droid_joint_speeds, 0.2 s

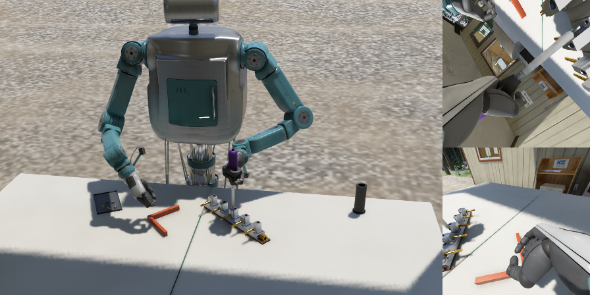R joints 19 21 -28 89 54 -59 20, 441 -81 837, -31 57 -76, 95 26 -19, 2, tips 18 35 107, 18 60 108, 6 43 75. L joints 1 39 -47 114 -78 -53 19, 449 241 957, 80 60 -1, -59 80 -11, 0, tips 35 -64 103, 20 -37 68, 5 -37 67. Torso joints 379. Base. Camera 2022 438 1841, -89 -15 -43, -16 99 -2

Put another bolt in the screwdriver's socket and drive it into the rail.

[0.00, 0.00, 0.00, 0.00, 0.00, 0.00, 0.00, 0.98, 0.000, 0.000, 0.000, 0.000, 0.000, 0.000, 0.000, 0.000, 0.000, 0.00, -0.02, -0.02, -0.07, -0.07, 0.00, 0.07, 1.00, 0.000, 0.000, 0.000, 0.000, 0.000, 0.000, 0.000, 0.000, 0.000, 0.000, 0.000, 0.000, 0.00]
